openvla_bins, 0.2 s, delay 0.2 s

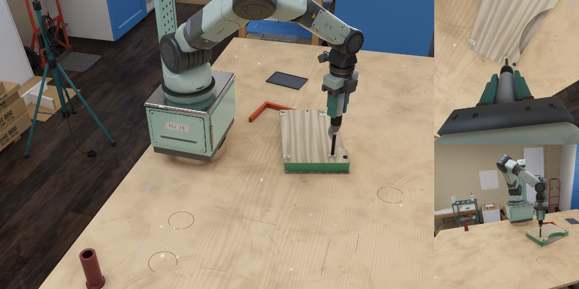R 351 -101 1443, 5 81 59, 81 -38 45, 32. Camera 1749, -5 -81 -58

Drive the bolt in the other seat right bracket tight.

128 129 127 128 128 128 62
